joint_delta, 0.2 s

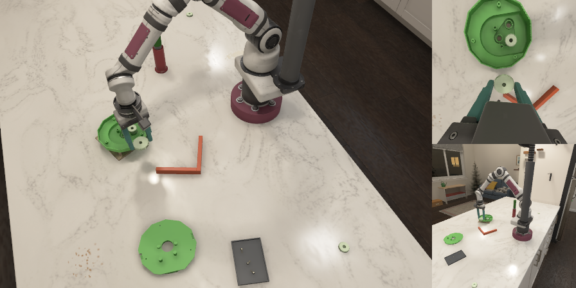R joints -8 38 99 -13 52 75, 410 64 84, -3 1 -100, -99 -15 3, 46. Camera 464 763 943, -23 -56 -80, -92 39 -1

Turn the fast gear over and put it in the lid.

R426503518414474597490
